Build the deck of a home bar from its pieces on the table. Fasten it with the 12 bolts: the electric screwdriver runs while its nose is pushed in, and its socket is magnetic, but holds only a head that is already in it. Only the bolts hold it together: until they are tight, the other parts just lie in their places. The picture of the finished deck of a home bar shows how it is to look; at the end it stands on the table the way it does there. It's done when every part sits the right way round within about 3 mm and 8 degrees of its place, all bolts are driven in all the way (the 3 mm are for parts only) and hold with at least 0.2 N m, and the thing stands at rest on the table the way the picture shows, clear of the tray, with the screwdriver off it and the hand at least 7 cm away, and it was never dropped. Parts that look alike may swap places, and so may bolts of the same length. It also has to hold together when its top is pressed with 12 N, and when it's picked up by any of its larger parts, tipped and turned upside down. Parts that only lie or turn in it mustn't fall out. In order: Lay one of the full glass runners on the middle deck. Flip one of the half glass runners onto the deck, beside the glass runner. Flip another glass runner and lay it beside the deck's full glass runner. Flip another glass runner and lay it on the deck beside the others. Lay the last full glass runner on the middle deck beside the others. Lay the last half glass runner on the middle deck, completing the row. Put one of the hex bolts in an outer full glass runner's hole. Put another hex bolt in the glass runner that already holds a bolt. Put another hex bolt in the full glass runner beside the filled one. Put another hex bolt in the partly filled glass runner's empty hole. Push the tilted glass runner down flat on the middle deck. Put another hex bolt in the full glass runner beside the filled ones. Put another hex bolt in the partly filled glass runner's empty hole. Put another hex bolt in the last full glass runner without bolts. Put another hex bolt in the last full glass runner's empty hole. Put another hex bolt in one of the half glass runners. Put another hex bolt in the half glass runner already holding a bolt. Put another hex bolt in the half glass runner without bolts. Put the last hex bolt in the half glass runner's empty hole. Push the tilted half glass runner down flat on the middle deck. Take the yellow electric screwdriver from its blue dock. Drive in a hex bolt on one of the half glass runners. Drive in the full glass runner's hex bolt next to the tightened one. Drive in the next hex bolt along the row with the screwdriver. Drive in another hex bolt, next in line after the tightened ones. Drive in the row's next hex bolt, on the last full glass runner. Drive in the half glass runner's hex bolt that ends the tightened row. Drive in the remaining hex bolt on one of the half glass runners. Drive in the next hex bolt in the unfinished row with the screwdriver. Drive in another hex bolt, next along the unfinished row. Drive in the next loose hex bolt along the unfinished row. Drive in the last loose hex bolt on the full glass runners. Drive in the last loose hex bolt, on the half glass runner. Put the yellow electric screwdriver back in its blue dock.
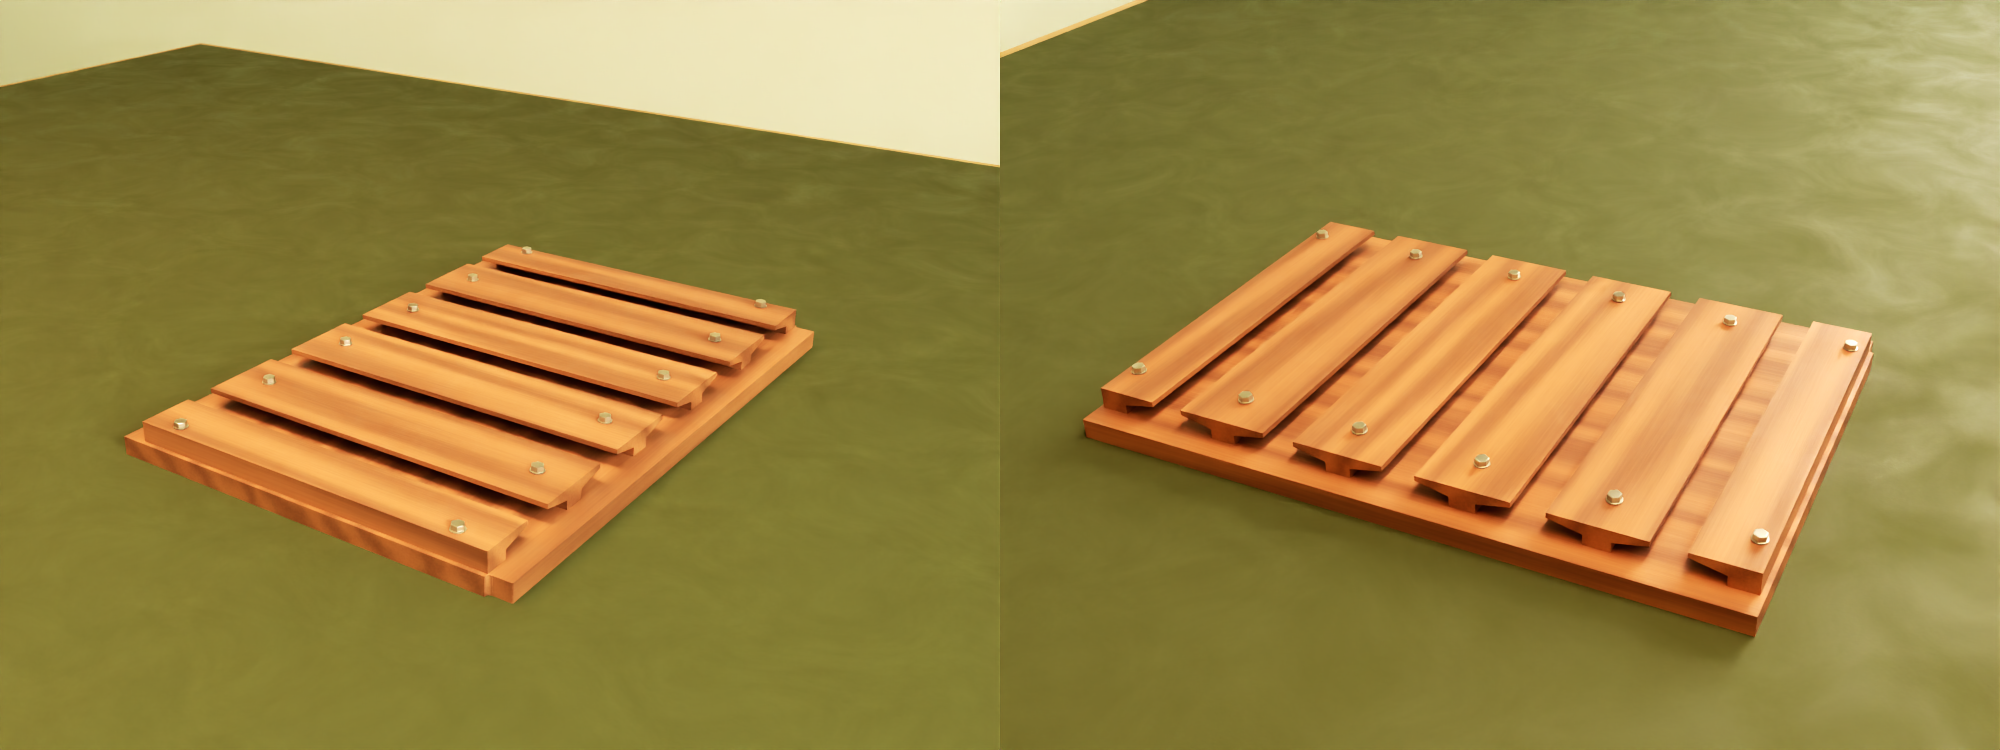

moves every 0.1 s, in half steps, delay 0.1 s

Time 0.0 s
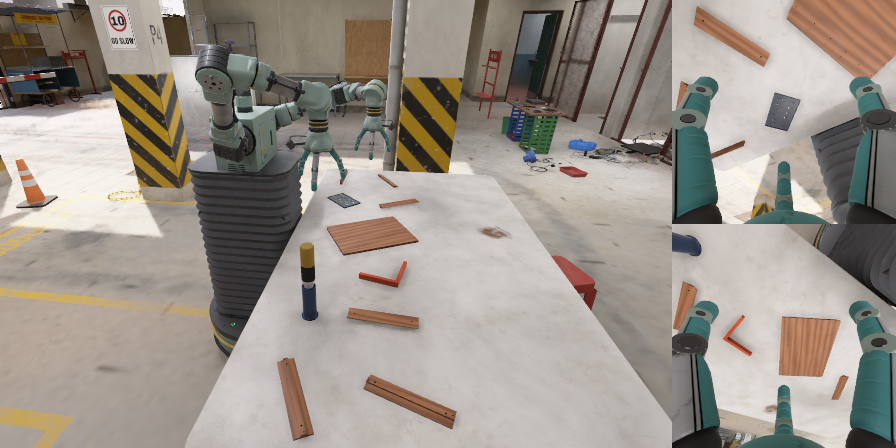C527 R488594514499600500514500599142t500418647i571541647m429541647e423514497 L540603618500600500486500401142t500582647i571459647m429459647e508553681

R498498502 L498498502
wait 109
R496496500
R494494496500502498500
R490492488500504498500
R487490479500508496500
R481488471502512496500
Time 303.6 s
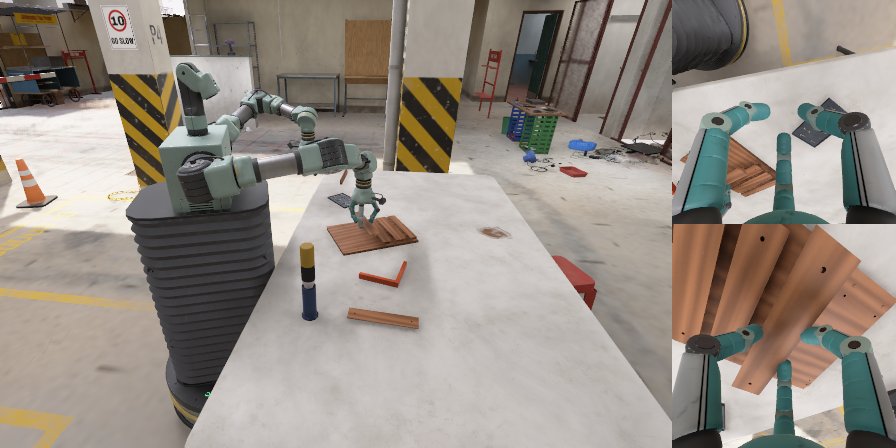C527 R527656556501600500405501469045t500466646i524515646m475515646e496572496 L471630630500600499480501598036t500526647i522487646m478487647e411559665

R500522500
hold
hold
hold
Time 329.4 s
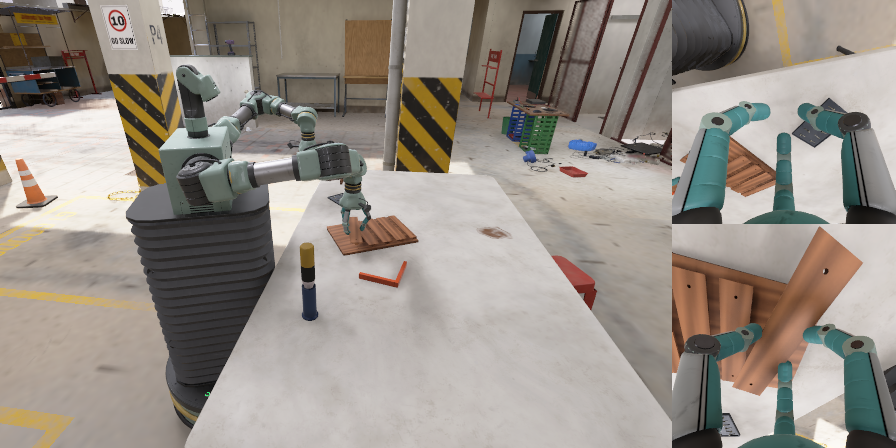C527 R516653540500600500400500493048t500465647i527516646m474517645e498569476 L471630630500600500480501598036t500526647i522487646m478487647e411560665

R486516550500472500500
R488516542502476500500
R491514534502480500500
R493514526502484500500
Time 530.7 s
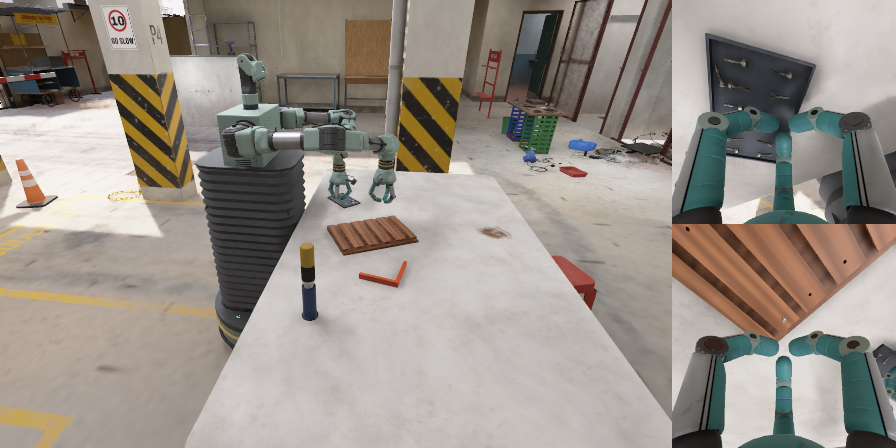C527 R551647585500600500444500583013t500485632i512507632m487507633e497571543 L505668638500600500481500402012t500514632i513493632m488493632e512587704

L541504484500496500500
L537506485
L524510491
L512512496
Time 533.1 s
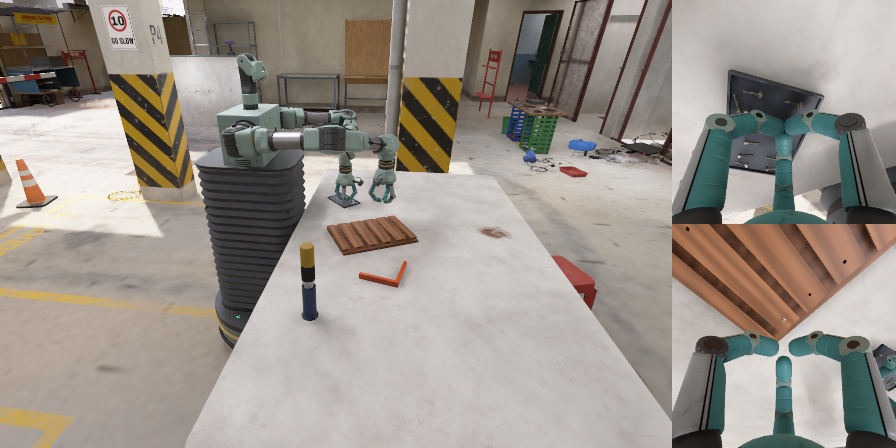C527 R551647585500600500444500583013t500485632i512507632m487507633e497571543 L512669635500600499483499402002t500510631i507496630m493496631e513587702

hold
hold
Lm504502497
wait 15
Li498502499
hold
hold
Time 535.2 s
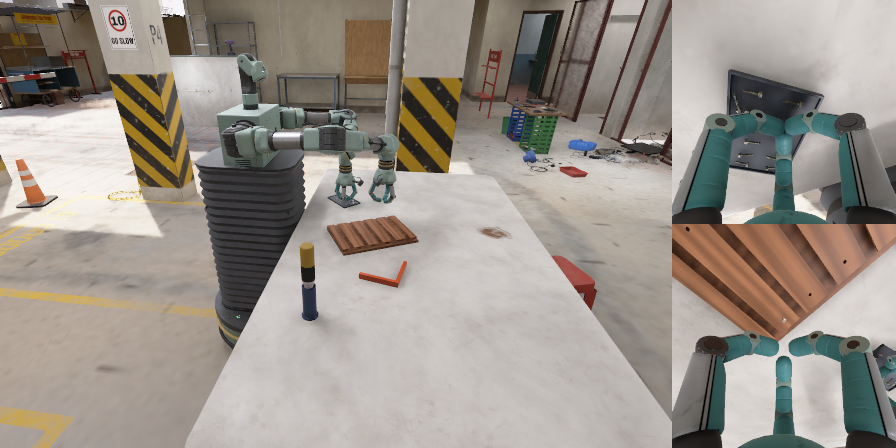C527 R551647585500600500444500583013t500485632i512507632m487507633e497571543 L512669635500600499483499402002t500510631i507496631m493496631e513587702

hold
hold
hold
hold
Li498501499
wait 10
Lm504503496
L494494496
L488490488
L477484471
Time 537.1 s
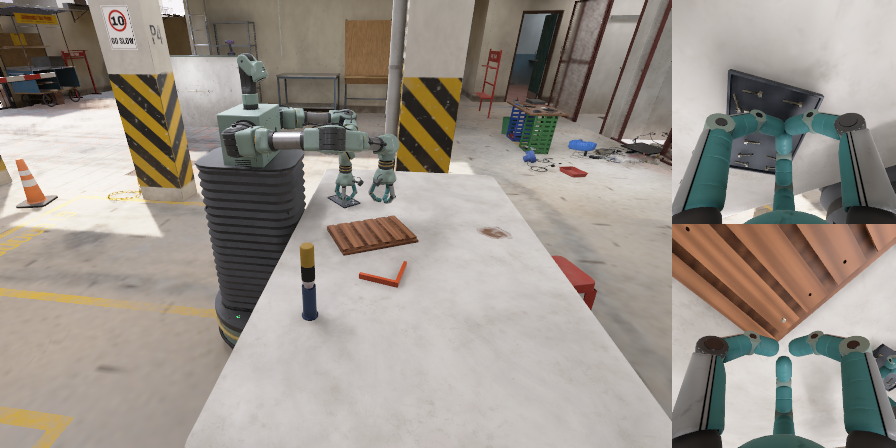C527 R551647585500600500444500583013t500485632i512507632m487507633e497571543 L512669635500600499483499402002t500510631i507496631m493496631e513587702

L462482451
L447484430
L433490415
L433500415
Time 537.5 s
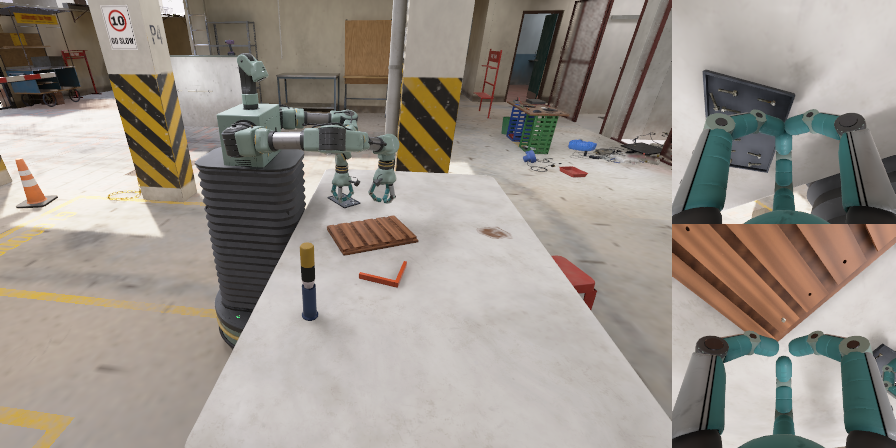C527 R551647585500600500444500583013t500485632i512507632m487507633e497571543 L507667627500600499483499402002t500510631i507496631m493496631e514587696

L441510426
L458520446
L473526469
L487526485
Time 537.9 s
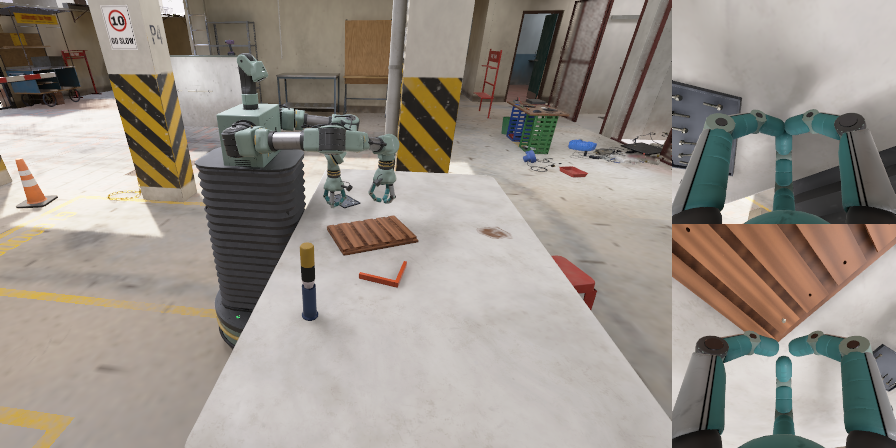C527 R551647585500600500444500583013t500485632i512507632m487507633e497571543 L498668616500600500483500402002t500510631i507496631m493496631e516589683

L494522494
Lt500499499i499501499m502501498
L498506500t500501500i499500500m501500500
Lt500502500i501499500m499499500
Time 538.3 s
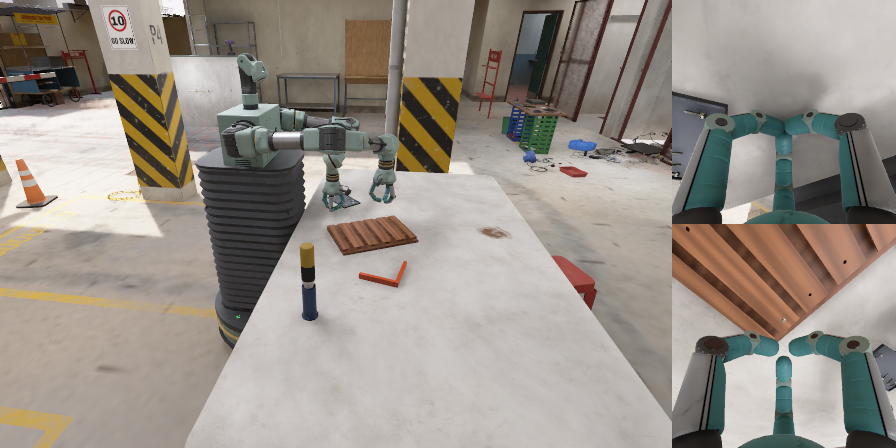C527 R551647585500600500444500583013t500485632i512507632m487507633e497571543 L497672615500600500483500402002t500510631i507496631m493496631e516593680

L498498502t500503500i503498500m497498500
L498494502m496498500
L498490502500502500500t500502501i503498501m496498501
L498486504498514500500i503499502
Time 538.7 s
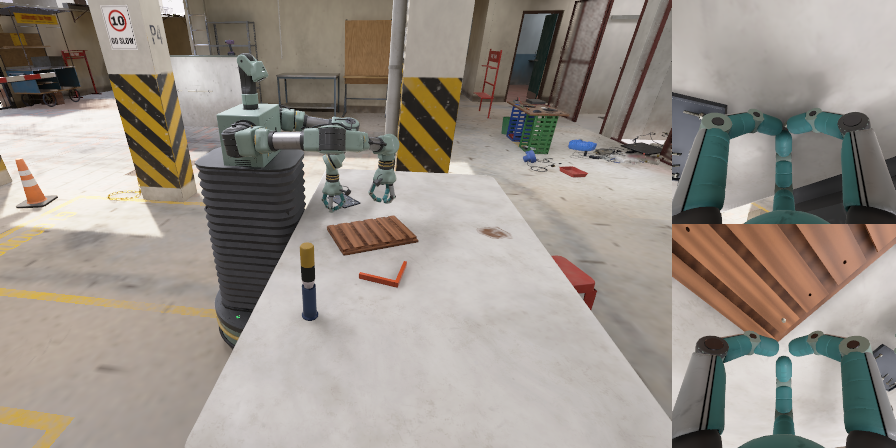C527 R551647585500600500444500583013t500485632i512507632m487507633e497571543 L497672615500600500483500402008t500513631i509494631m490494631e516593680

L498486508496536502500t500501501
L497486514494566506500m499500501
L497490520492592508500
L497492524488612510500
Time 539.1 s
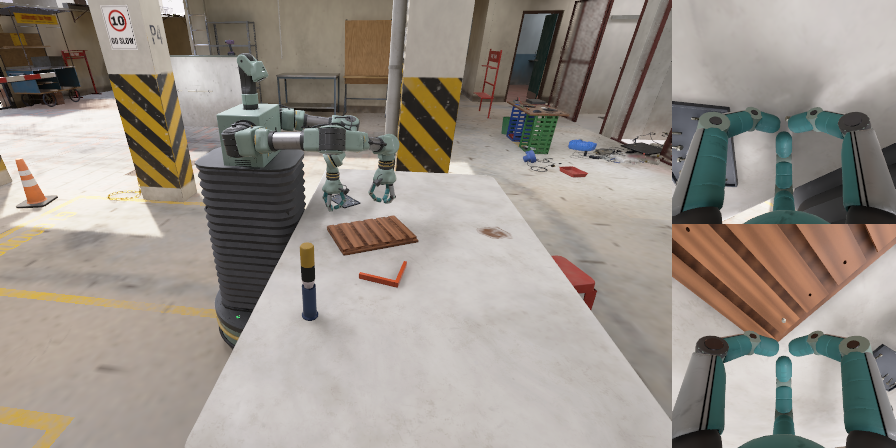C527 R551647585500600500444500583013t500485632i512507632m487507633e497571543 L497670616498600498463497407011t500514632i512493632m488493632e516591682

L497494526488622512500
L497494524488616512500
L497496520490598510500
L497496514492570506500
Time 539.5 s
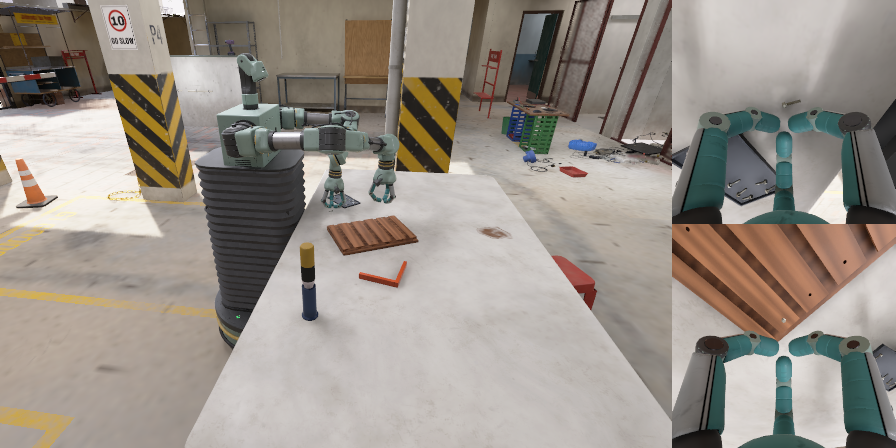C527 R551647585500600500444500583013t500485632i512507632m487507633e497571543 L497670620490599495417489445011t500514632i512493632m488493632e516585686

hold
hold
hold
hold
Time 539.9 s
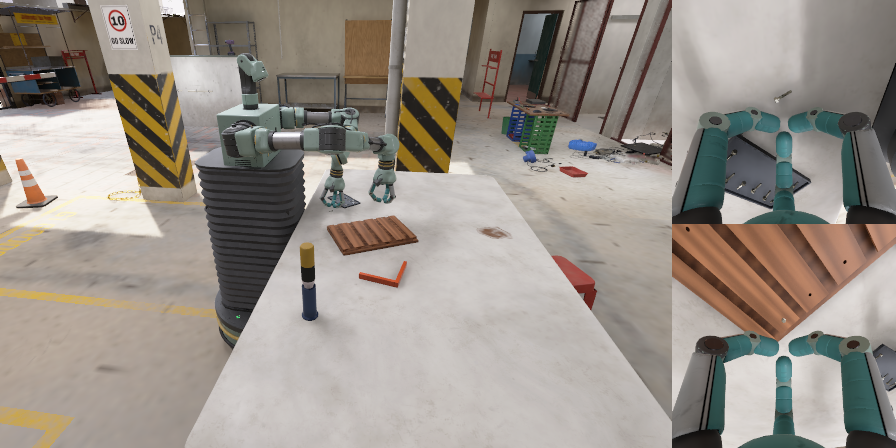C527 R551647585500600500444500583013t500485632i512507632m487507633e497571543 L496669621487599495407486466011t500514632i512493632m488493632e516583687

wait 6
L494498490
L485500475
L478502459
L474504449
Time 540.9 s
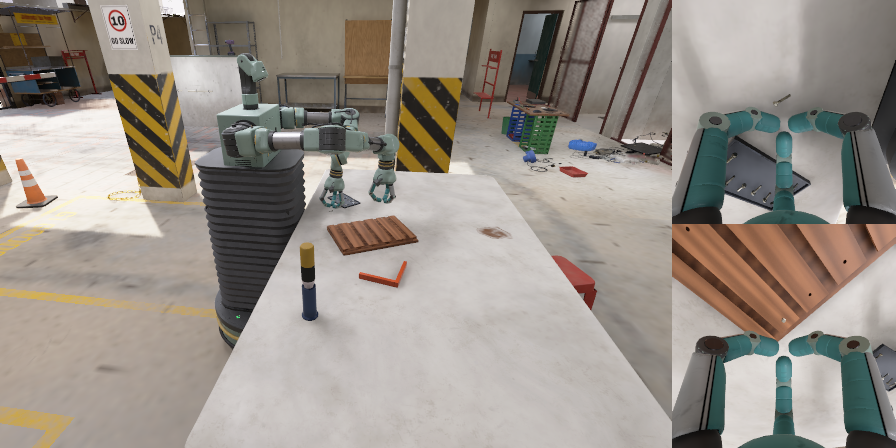C527 R551647585500600500444500583013t500485632i512507632m487507633e497571543 L496670619487599495407486466011t500514632i512493632m488493632e516583686

L478506455
L483510469
L491512486
L494512496
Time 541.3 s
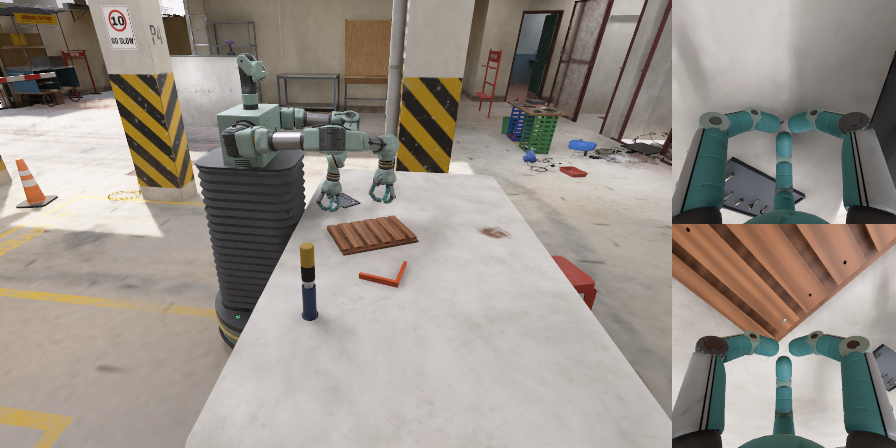C527 R551647585500600500444500583013t500485632i512507632m487507633e497571543 L493671613487599495407486466011t500514632i512493632m488493632e516585679

L496508500
L496506500
hold
hold
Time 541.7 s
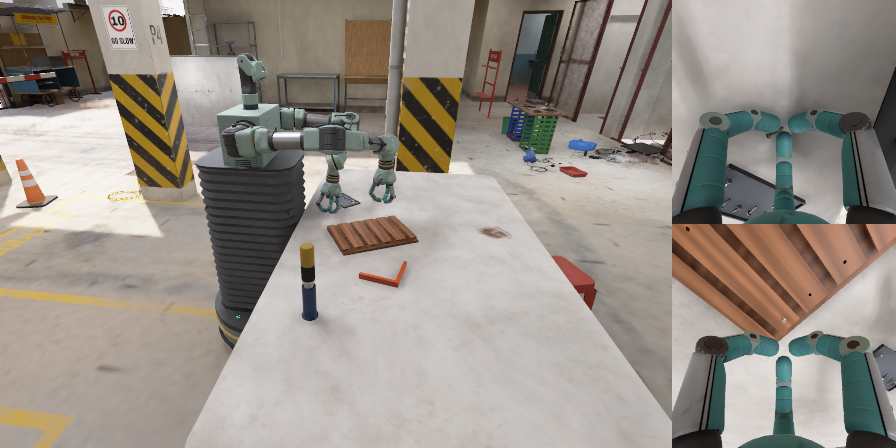C527 R551647585500600500444500583013t500485632i512507632m487507633e497571543 L492673613487599495407486466011t500514632i512493632m488493632e516587678

Lt500499499i499501499m501501499
L498500502500498502500t500497498i496502497m504502497
Lt500495497i494503496m506503496
L498500502i494503497m506503497
Lt500498499i497502499m503502499
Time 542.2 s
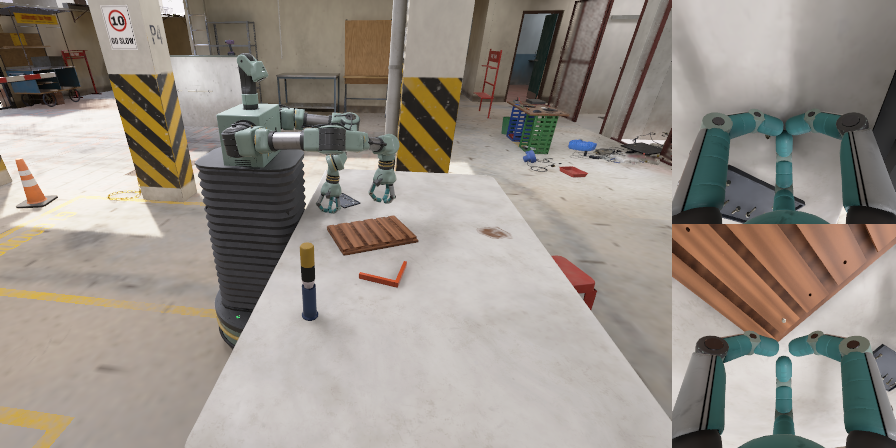C527 R551647585500600500444500583013t500485632i512507632m487507633e497571543 L492673613487599495407486465002t500509630i508496629m492496629e516587678

Lt500498500i496502499m504502499
L498500502500498500500t500500501i499500500m501500500
Lt500499501i498500500m502500500
Lt500499500
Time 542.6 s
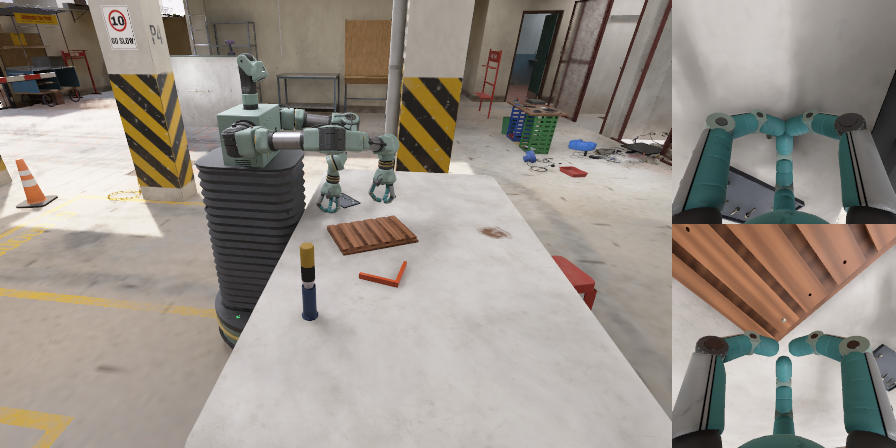C527 R551647585500600500444500583013t500485632i512507632m487507633e497571543 L492673613486599495408486465001t500509631i507497630m493496630e516587678

hold
Lt500498499m502501499
Li497501499
hold
hold
Lm503501499
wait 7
L498498500
L498494500
L498484500
